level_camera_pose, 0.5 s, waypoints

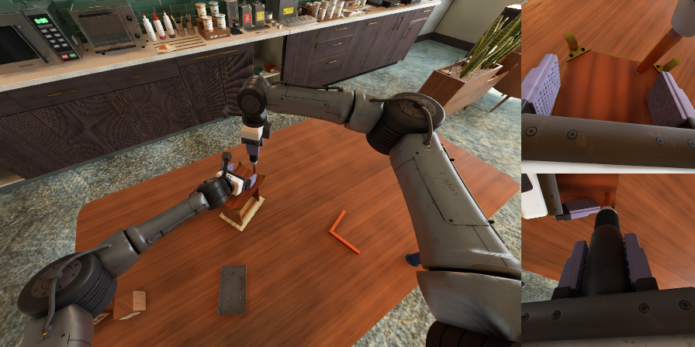R -18 410 408, -1 100 -1, 28 1 96, 34. L -73 551 401, 43 45 78, 88 0 -48, 94. Base. Head -27 54. Camera 763, 0 81 59, 100 0 0
R496603352499600499528501596034 L482638350543545578588500452094 B500500500 E500500

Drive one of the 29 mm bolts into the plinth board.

R496601351499600500528500596000
